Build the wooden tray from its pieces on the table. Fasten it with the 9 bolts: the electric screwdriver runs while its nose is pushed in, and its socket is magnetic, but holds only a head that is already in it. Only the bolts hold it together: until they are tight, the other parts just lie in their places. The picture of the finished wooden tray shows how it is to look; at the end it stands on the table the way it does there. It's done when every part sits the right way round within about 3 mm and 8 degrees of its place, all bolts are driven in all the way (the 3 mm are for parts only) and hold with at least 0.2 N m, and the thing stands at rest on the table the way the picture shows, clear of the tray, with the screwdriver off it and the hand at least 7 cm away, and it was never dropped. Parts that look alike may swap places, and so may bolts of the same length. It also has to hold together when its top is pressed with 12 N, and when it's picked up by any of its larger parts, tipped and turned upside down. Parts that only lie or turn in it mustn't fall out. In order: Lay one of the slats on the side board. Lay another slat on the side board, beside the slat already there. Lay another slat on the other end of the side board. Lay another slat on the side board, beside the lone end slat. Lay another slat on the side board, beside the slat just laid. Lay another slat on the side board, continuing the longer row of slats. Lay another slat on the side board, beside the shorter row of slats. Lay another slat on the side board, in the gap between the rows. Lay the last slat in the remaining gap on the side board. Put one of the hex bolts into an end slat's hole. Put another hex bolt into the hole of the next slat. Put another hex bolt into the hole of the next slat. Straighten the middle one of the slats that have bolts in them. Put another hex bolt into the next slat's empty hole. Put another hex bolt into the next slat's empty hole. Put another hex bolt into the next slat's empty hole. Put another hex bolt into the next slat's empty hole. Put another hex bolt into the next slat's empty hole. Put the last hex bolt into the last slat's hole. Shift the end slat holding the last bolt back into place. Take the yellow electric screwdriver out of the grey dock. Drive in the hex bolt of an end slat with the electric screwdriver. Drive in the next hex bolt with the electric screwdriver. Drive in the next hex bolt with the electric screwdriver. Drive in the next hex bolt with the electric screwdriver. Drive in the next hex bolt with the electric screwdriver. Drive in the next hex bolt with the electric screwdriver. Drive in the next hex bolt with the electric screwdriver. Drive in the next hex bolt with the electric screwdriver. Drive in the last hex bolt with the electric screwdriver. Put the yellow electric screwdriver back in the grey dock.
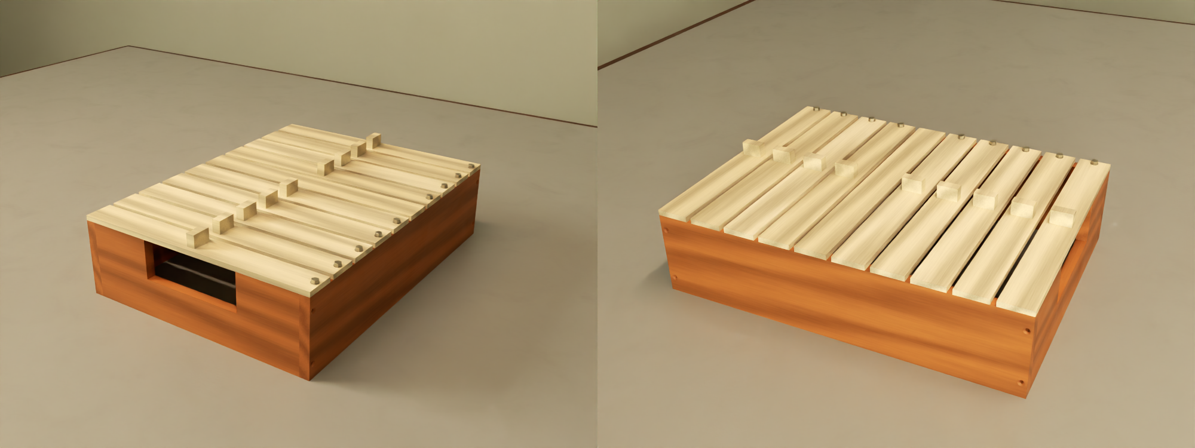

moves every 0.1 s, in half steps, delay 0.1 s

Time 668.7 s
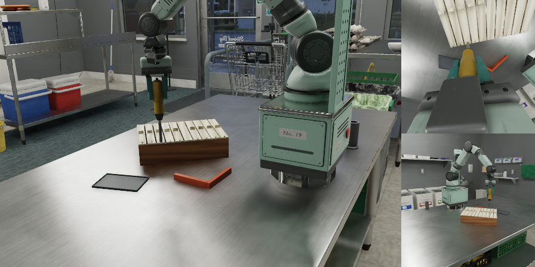C518 R465569564500600501599500517037e525459547

hold
hold
hold
hold
hold
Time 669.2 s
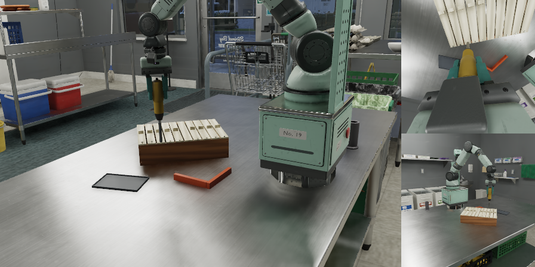C518 R465569564500600501599500517037e525459547

hold
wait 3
R496504500500500494500
R486500497501500487500
R472502494502500480500
R463506494504500472500
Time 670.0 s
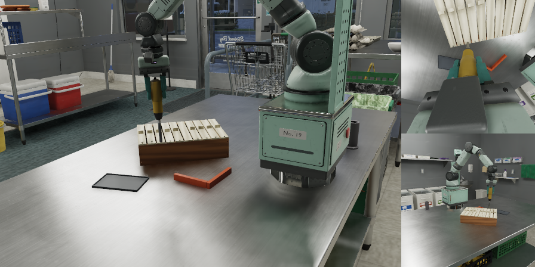C518 R462569564506600501598494517037e521463546

R458510492507500469500
R455510491507500469500
R461510490506500472500
R467510494504500479500
R477508497503500486500
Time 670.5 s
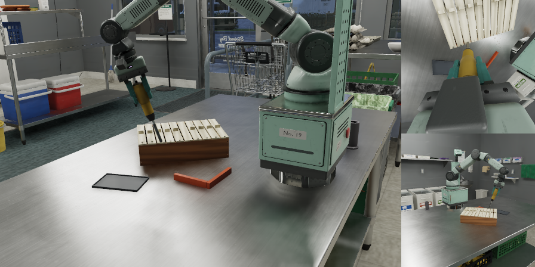C518 R453570562532594506593467516037e506479544

R487504499501500491500
R494494500500500500500
R497480499500500504500
R504474498498500512500
R509476501498500516500
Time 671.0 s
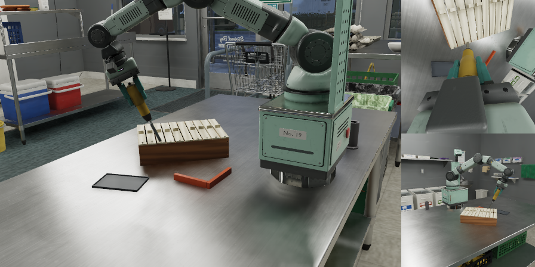C518 R450570562538592507591461516037e502486544

R514478503497500523500
R517480504494500528500
R521484504494500528500
R523486503494500528500
R520490502496500526500
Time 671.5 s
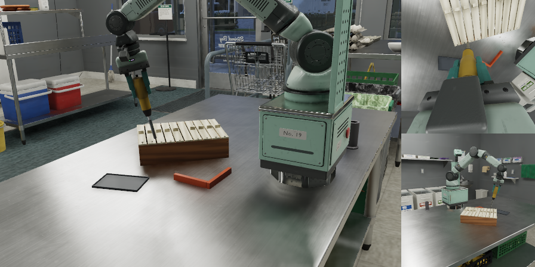C518 R453565562518598503597482517037e514470544

R518494501497500523500
R513498501498500516500
hold
hold
hold
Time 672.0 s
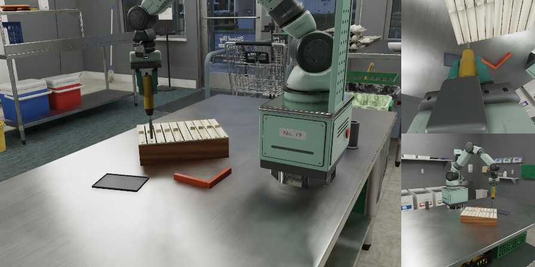C518 R457565563500600501599499517037e523461545

hold
hold
hold
hold
hold
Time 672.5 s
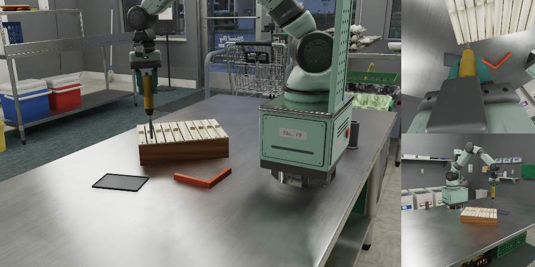C518 R457565563501600501599499517037e523461545

hold
hold
hold
hold
hold
